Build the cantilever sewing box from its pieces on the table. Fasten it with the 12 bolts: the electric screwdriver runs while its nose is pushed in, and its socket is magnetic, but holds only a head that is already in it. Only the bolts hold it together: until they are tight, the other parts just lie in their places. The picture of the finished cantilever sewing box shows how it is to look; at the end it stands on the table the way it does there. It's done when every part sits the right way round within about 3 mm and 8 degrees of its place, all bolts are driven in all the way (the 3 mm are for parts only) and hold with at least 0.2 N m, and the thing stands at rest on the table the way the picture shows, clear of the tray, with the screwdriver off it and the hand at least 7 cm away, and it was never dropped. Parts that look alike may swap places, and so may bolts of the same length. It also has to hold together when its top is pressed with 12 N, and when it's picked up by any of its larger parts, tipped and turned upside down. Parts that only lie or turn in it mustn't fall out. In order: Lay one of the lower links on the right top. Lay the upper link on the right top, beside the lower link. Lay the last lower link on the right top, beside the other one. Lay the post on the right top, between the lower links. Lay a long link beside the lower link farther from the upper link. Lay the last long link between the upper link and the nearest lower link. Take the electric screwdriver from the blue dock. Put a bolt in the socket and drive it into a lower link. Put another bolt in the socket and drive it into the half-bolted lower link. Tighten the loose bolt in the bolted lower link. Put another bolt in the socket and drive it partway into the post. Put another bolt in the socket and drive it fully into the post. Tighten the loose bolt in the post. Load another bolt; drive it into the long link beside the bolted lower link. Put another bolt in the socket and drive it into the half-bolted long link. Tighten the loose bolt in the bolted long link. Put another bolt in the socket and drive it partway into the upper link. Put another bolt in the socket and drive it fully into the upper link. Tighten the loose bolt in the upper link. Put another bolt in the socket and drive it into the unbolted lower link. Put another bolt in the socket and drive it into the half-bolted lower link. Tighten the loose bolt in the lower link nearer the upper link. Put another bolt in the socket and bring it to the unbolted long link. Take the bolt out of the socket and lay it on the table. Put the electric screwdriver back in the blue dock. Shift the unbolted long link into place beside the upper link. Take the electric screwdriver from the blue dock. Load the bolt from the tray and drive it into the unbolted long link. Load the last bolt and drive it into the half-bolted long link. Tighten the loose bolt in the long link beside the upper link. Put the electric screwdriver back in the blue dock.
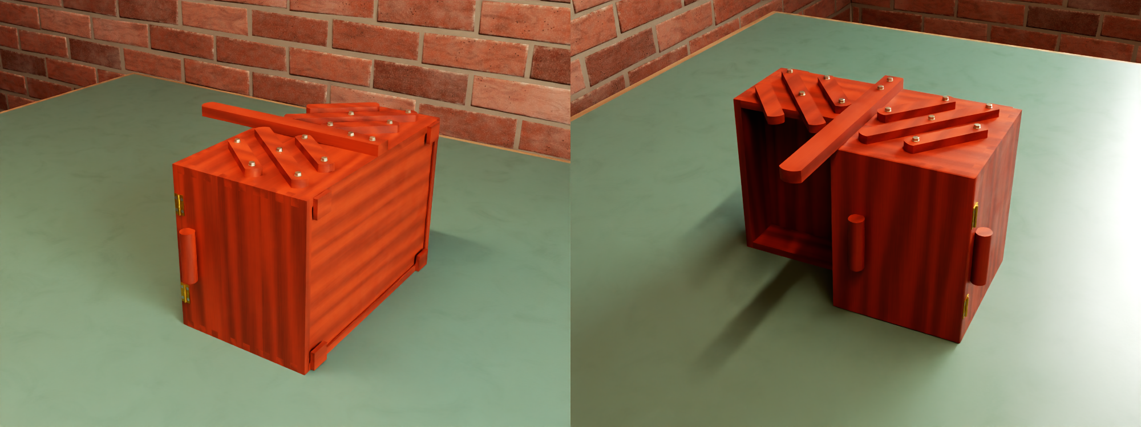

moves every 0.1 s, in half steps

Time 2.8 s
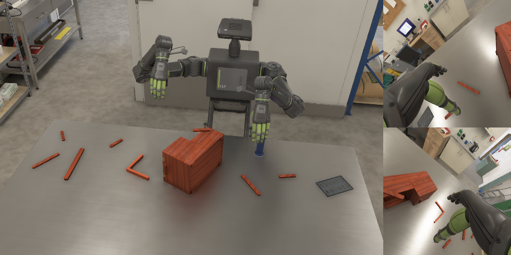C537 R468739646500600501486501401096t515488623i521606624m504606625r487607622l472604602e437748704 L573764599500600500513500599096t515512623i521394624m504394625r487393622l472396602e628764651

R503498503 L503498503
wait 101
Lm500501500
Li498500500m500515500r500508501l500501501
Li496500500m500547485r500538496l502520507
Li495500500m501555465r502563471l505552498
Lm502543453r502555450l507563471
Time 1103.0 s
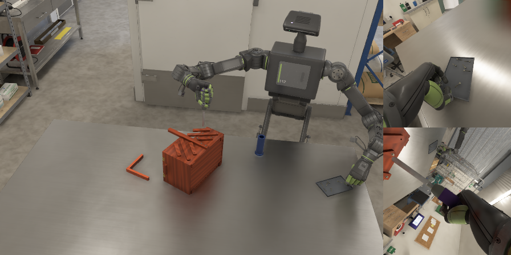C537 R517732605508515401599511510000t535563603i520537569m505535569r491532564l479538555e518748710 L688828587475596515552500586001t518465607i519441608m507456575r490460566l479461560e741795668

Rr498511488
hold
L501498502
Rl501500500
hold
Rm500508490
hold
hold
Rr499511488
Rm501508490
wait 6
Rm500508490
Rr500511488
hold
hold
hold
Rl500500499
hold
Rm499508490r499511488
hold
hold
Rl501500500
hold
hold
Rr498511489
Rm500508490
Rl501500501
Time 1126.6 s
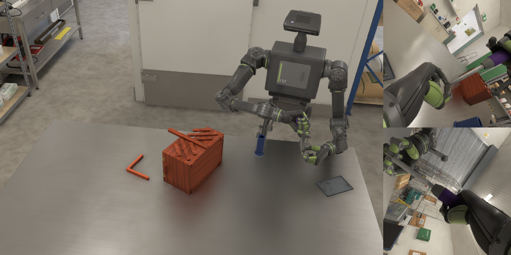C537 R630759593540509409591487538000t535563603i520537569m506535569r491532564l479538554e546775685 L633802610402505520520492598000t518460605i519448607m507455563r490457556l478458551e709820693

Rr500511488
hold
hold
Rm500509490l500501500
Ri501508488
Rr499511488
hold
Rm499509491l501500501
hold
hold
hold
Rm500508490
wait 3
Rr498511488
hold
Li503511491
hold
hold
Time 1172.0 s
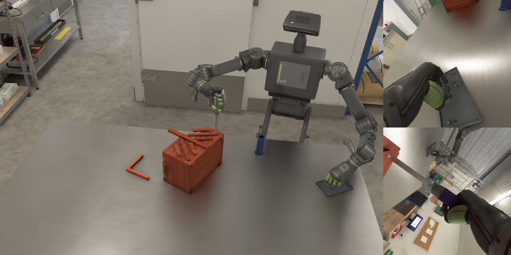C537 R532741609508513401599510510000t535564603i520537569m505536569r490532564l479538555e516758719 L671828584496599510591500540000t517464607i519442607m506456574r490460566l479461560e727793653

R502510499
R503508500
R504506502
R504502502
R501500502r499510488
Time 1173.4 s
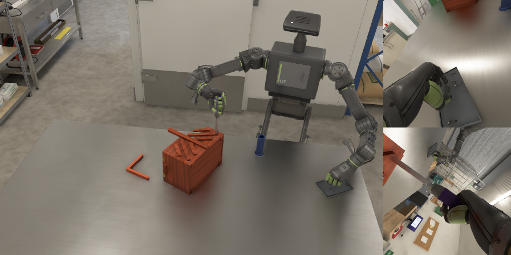C537 R532744608508513401599510510000t535564603i520537569m506535569r491532564l479538555e516759720 L671828584496599510591500540000t517464607i519442607m506456574r490460566l479461560e727793653

R501508502
R503510500
R503512500l500500499
Rr499510489
R500508500m500508490
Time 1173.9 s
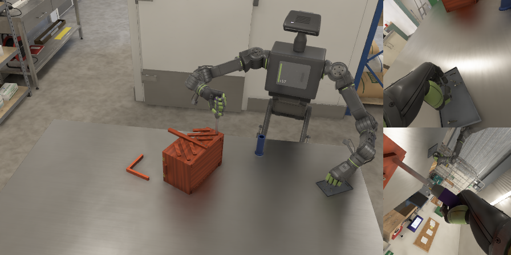C537 R532745608509514401599510510000t535564603i520537569m506536569r491533564l479538554e516760719 L671828584496599509591500540000t517464607i519442607m506456574r490460566l479461560e727793653

Rl501500500
R500510500
hold
Rr499510488
Rt499503498
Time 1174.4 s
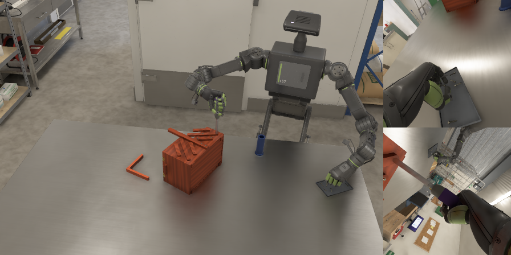C537 R532745608508514401599510510000t535564603i520537569m505535569r491532564l479538554e516760719 L671828584496599510592500540000t517464607i519442607m506456574r490460566l479461560e727793653

Rt499502499
R500510500
Rt499503498i501508489l500500501
hold
hold
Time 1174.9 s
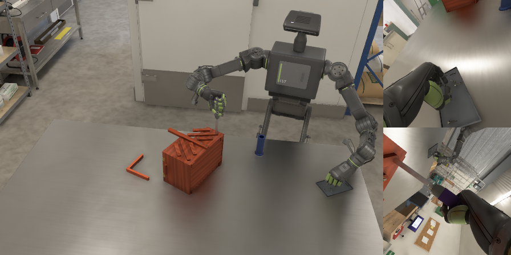C537 R532745608508514401599510510000t535564602i520537569m505535569r491532564l479538555e516760719 L671828584495599509592500540000t517464607i519442607m506456574r490460566l479461560e727793653

hold
Rt499504498l501500500
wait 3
Rt498504497
R500508503
R500506503t498505497
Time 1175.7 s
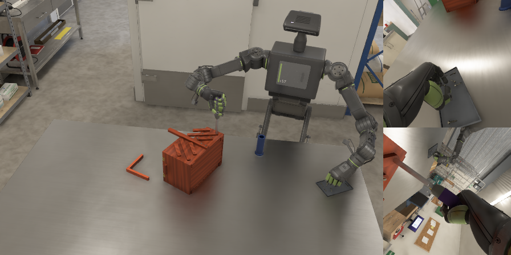C537 R532745608508514401599510510000t535565602i520537569m505535569r491532564l479538555e516760719 L671828584495599510592500540000t517464607i519442607m506456574r490460566l479461560e727793653

R500502503
R500498503i502507489
R500496503
R501492504t499503498
R501482504t500501499l501500499
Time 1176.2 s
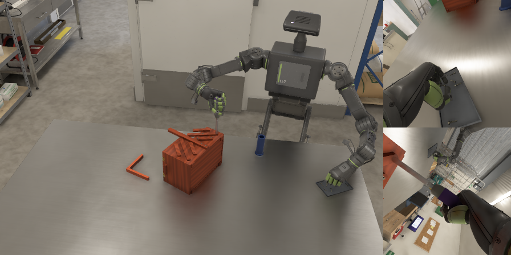C537 R532744608508514401599510510000t535565602i520537569m506535569r491532564l479538555e516759719 L671828584496599510591500540000t517464607i519442607m506456574r490460566l479461560e727793653

R501468504
R504452505498500501500r499511489
R504450502m499508491
R503456500
R501468502
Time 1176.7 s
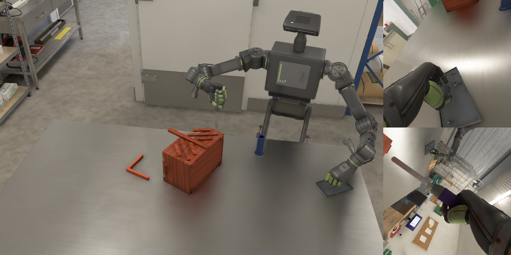C537 R532734608508513401599510510000t535564602i520537569m505535569r491532564l479538554e516755717 L671828584496599510591500540000t517464607i519442607m506456574r490460566l479461560e727793653

R501480502
Rl500501500
hold
Rm500508490
hold
Ri501507488
hold
hold
Rl501499501
Rm501508490
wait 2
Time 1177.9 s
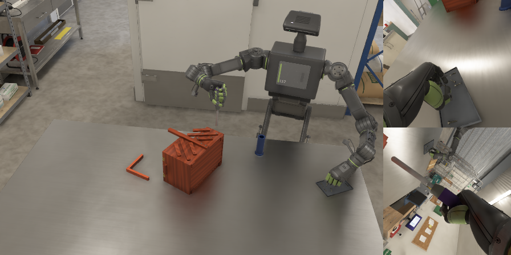C537 R532732608508513401599510510000t535564602i520537569m506535569r491532564l479538555e516754716 L671828584496599510591500540000t517464607i519442607m506456574r490460566l479461560e727793653

Rr499510488
hold
Rl501500500
hold
Ri500508489
Rm500508491
hold
hold
Rt499502499
Rl500501499
Rt498503499i501507489
Rm499508490
hold
Rt499504498l501500500
hold
Ri502507489
hold
Rm500508490
Rt499502499
hold
Rt499501499l501500501
Rm501508491
hold
hold
Rl501499500
hold
hold
hold
Ri501508489m500508490
hold
hold
Rl501500501
hold
hold
Rm499508490l500501500
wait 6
Rm500508490l501500500
Rr499511489
Rl501499500
hold
hold
Rm501508490
hold
hold
hold
hold
Ri501508489
hold
Rl501501500
Rt499502499m500508490
Rt499503499
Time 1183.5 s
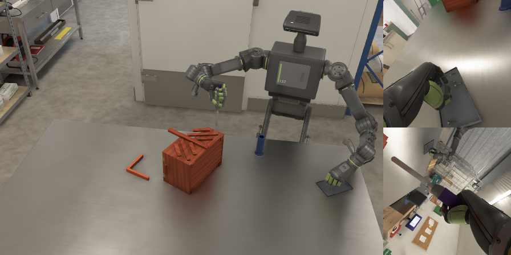C537 R532732608508513401599510510000t535564602i520537569m506536569r491532564l479538554e516754716 L671828584496599510591500540000t517464607i519442607m506456574r490460566l479461560e727793653

Rt499503498
hold
Rt499504498r499510488
hold
Rm499508490 L499500506502500499500
Rt499502499 L496504508505500496500
L493508514511502494500
Rt499501499 L491512518514502491500
L492514519514502491500
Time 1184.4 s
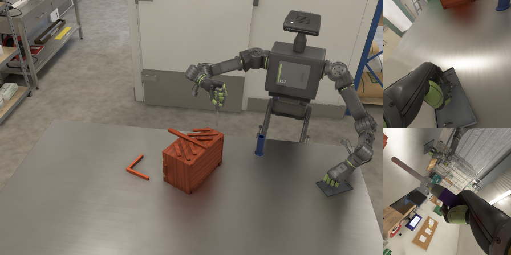C537 R532732608508513401599510510000t535564603i520537569m505536569r491532564l479538554e516754716 L669830587500599516592493539000t517464607i519442607m506456574r490460566l479461560e725793652

Rt499502498 L493516516514502491500
Rt499503498 L495514512509502492500
L498512507
Rm500508491 L500508503
Rt499503498 L499504498
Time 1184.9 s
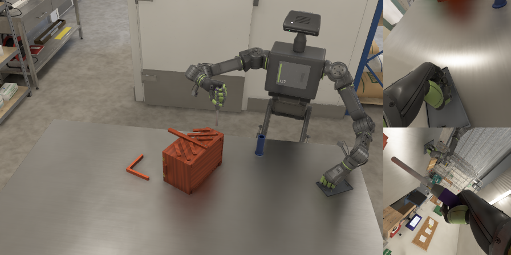C537 R532732608508513401599510510000t535564602i520537569m505536569r491532564l479538554e516754716 L668834590505597523592486538000t517464607i519442607m506456574r490460566l479461560e723793651

Rt498504498 L496502498i499499501
Rm501508490l501500501 L496502498
L496502498i499498502
Rt499502499 L495502497
Rt500501499i501507488 L495500497
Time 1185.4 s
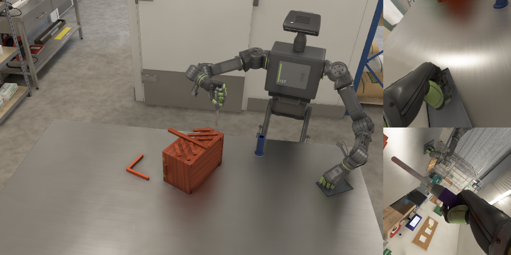C537 R532732608508513401599510510000t535564602i520537569m506536569r491532564l479538555e516754716 L667834589505597523592487538000t517464607i519443607m506456574r490460566l479461560e721793650

L494498499i499497502
Rm500508490 L497490500498504501500
L502478496495510504500
Rt499502499 L505474491494520508500
Rt499503499 L504478489490528510500i500501499
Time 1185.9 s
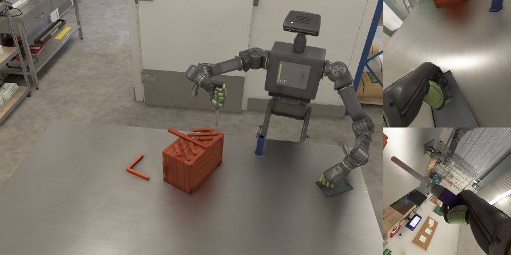C537 R532732608508513401599510510000t535564602i520537569m506536569r491532564l479538555e516754716 L666831587504598520595490530001t517464607i518440609m506456574r490460566l479461560e721792648

Rl501500500 L504486489489530512500
Rt498503499 L503486487488528510500
L502490490491520508500
Rt498504498 L503492495494514505500
Rt499503499 L503494497497508503500
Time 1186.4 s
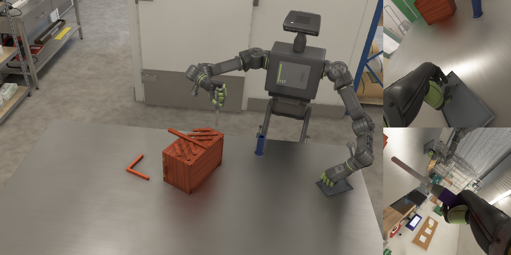C537 R532732608508513401599510510000t535564603i520537569m506536569r491532564l479538555e516754716 L667828584499599511600500509000t517464607i518441608m506456574r490460566l479461560e719789646

Rt499502499
hold
Rm499508490
hold
hold
hold
Rm500508490
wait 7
Ri502507489
Rm501508490
hold
hold
hold
hold
Rm500508490
hold
hold
Ri501507489
hold
hold
hold
hold
Rm499508490
hold
hold
hold
hold
Rm500508490
hold
hold
Ri501508489
hold
hold
hold
hold
hold
Rm501508490
hold
hold
hold
Rr500511488
Rm500508490
hold
hold
hold
hold
Rr499510488
hold
Rm499508490
L510496500500498500500
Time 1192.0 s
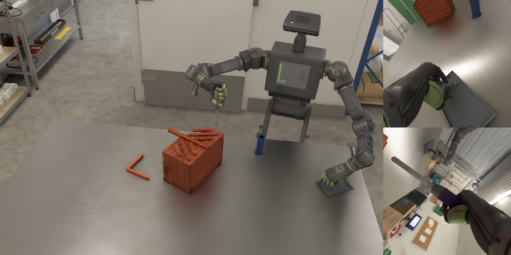C537 R532732608508513401599510510000t535563603i520537569m506535569r491532564l479538555e516754716 L667828583499599510600500508000t517464607i518441608m506456574r490460566l479461560e719789645

L524492498500494500500
Rr499510488 L543486496500490500500
L560480494500486500500
R503496503 L577474493500482500500
Ri501507488 L589474491500480500500
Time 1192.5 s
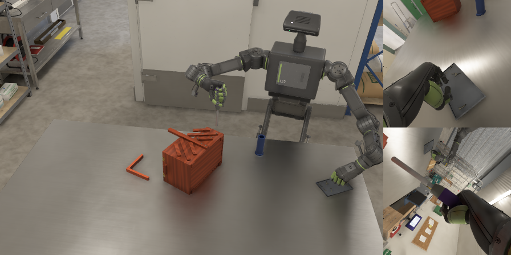C537 R532732608508513401599510510000t535563603i520537569m505535569r491532564l479538555e516754716 L679824581498599510598500519000t517464607i518441608m506456574r490460566l479461560e726787648

Rm500508490 L578490490501482502500
Rl500500499 L552512494500488500500
L526526500500494500500
L510526500
L501516502
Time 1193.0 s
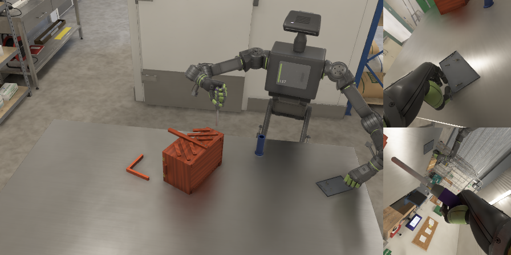C537 R532732608508513401599510510000t535563603i520537569m505535569r491532564l479538554e516754716 L692827580496599510596500528000t517464607i518441608m506456574r490460566l479461560e732787651

Rl501500500 L500506503
hold
Rt499503498m501508491r498511489
Rl500500501
Rt499503497
Rt499504497
Rt499502499l501500500
hold
Rr499510489
hold
Ri501508489m500508490
hold
Rt499503498
Rr500511488
hold
Rt499504498
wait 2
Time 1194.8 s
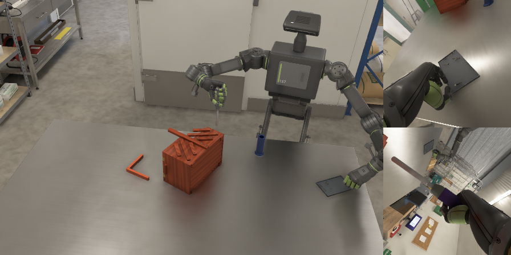C537 R532732608508513401599510510000t535564603i520537569m505535569r491532564l479538555e516754716 L691828580497599510596500528000t517464607i518441608m506456574r490460566l479461560e731787651

Rt498504498
Rm499508490
hold
Rt499503498
Rt500501499
Rr499510488
hold
Rt499502499
Rm500508490
Rt499503498
hold
Rt498504498l500500499
Ri502507489m501508490
hold
Rt499503498r498511489
Rt499502499
Rl501500500
Rt499501499
hold
hold
Rm500508491
Rr499510488l501500501
Ri501507488
hold
Rm499508490
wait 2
Rr500511489
L499500506503500497500
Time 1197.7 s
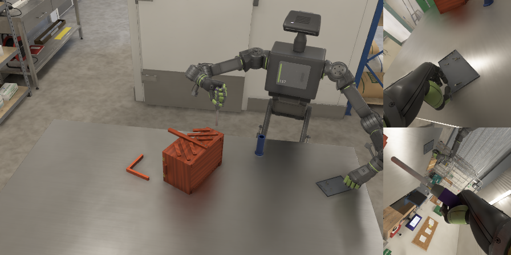C537 R532732608508513401599510510000t535563602i520537569m505536569r491532564l479538554e516754716 L691828580497599510596500528000t517464607i518441608m506456574r490460566l479461560e731787651

L498504510506500495500
Rm500508490 L494508515508502494500
L492510519511502491500
Rr499510488 L492512519511502488500
L492516519511502488500
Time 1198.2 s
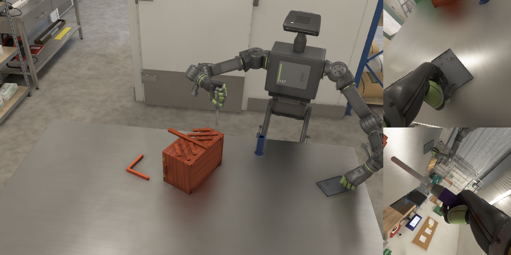C537 R532732608508513401599510510000t535563602i520537569m505536569r491532564l479538554e516754716 L690831584506598519596489526000t517464607i518441608m506456574r490460566l479461560e730787650

Ri501508489 L496514514509502492500
L498510507
L498506501
Rm501508490 L498506501
Rl500501501 L497502500
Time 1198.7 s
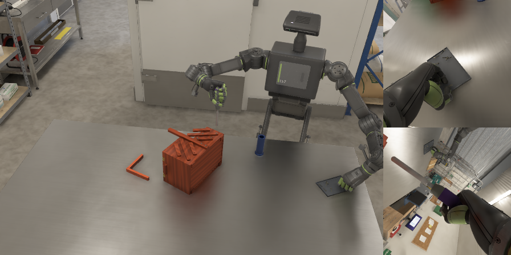C537 R532732608508513401599510510000t535563602i520537569m506536569r491532564l479538554e516754716 L689834585508597522596487525000t517464607i518442607m506456574r490460566l479461560e728788649

L496502498
Rt499502499 L493502498
Rt499503499l501500500 L494502499
Rm500508490 L493502498
L492502499
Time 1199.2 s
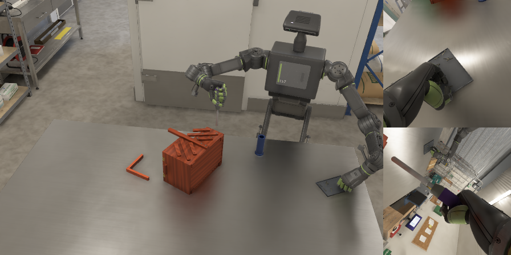C537 R532732608508513401599510510000t535564603i520537569m506535569r491532564l479539555e516754716 L688834584508597522596487525000t517464607i519443607m506456574r490460566l479461560e727788648

Rt499502499 L489502499i499498501
L489502499i499497502
L490502498
Rr498510488 L490502498
Rl501499499 L489504499i499497502
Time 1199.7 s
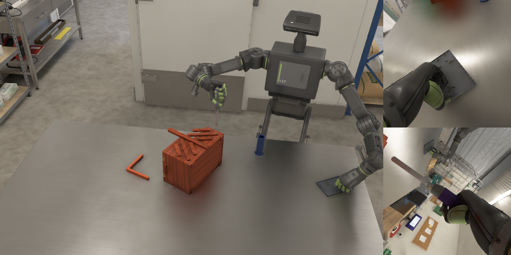C537 R532732608508513401599510510000t535564603i520537569m506535569r491532564l479539555e516754716 L685834583508597522596487525000t517464607i519443607m506456574r490460566l479461560e725788647

Rm499508490 L490502500i499496502
L493498501
L496490501500502500500
Rr499511489 L498484501498512501500
L500482500498524504500i500499500
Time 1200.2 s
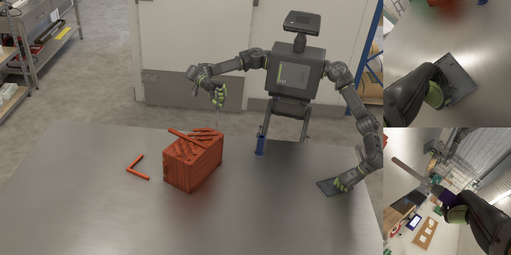C537 R532732608508513401599510510000t535564603i520537569m505535569r490532564l479538554e516754716 L683832583508597521597488520001t517464607i518439609m506456574r490460566l479461560e724787646

Rt499503498 L498484501497532505500i500502499
L497488500495536507500
Rt499504498m500508491 L497490500498536507500
L497492500498536507500i500501499
Rt499503498r500511489 L498492501498534507500
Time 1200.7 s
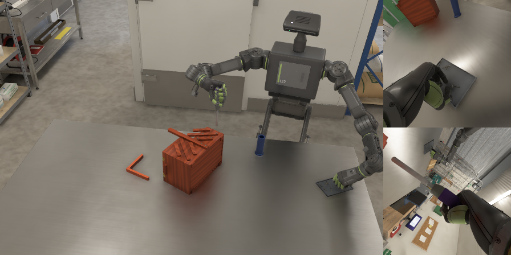C537 R532732608508513401599510510000t535564603i520537569m505535569r490532564l479538554e516754716 L683830582508598516599494487000t517464607i518441608m506456574r490460566l479461560e718782641

Rt499502499 L498492501497534505500
Rm501508490 L497492500495536507500
Rt499501499 L497492500496536508500
L497492500498532507500
L500492500498526504500
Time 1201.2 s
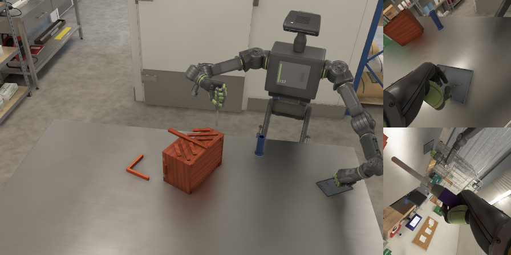C537 R532732608508513401599510510000t535563602i520537569m506535569r491532564l479538554e516754717 L682828581506599511590499457000t517464607i518441608m506456574r490460566l479461560e711776635

Rt499502499l500501500 L500494503497520503500
L500494503497516503500
Rt499503499
Rr499510488 L501498502
Rm500508491
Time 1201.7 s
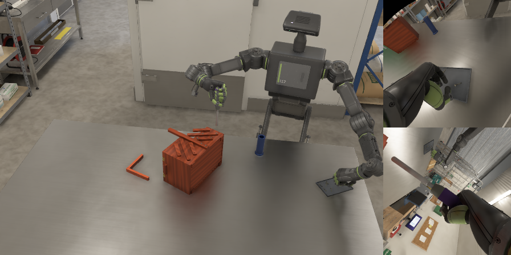C537 R532732608508513401599510510000t535564603i520537569m506535569r491532564l479539554e516754717 L682828581505599509586500449000t517464607i518441608m506456574r490460566l479461560e708774633

Rt499502499
hold
Rr498510489
Rm499508490l501499500
hold
hold
hold
hold
Rr499511489
hold
Rm500508490
hold
Rr500510488
hold
Rm501508490
hold
hold
hold
Rt499503498l500501500
Rt499502499
hold
Rm500508491
Rr499511489l501500500
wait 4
Rm499508490l501499500 L501498504500494500500
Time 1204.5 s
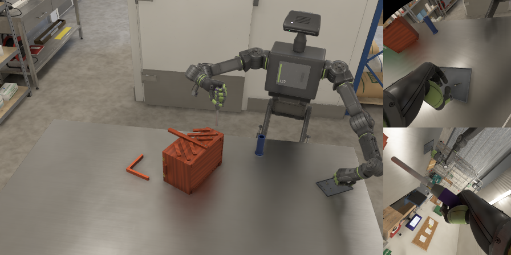C537 R532732608508513401599510510000t535564603i520537569m506536569r491532564l479538555e516754717 L682828581505599509586500449000t517464607i518441608m506456574r490460566l479461560e708774633

L502498506498484501500
L505498506497468503500
Rr498510488 L506496508497454503500
L508498509495442504500e567542553
L509498511494432505500
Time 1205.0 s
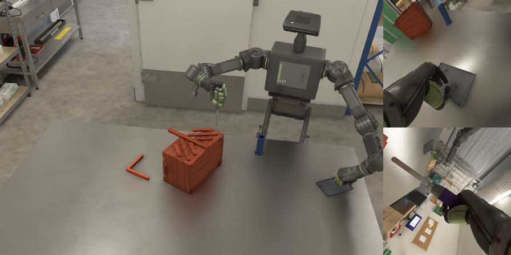C537 R532732608508513401599510510000t535564603i520537569m505535569r490532564l479538555e516754717 L682828582501600507598500480000t517464607i518441608m506456574r490460566l479461560e721783642

L509498514493426504500
Rm500508490 L509500514493426504500
L507498512494426505500
L506498511495424507500
Rr499511489 L506498513495424507500
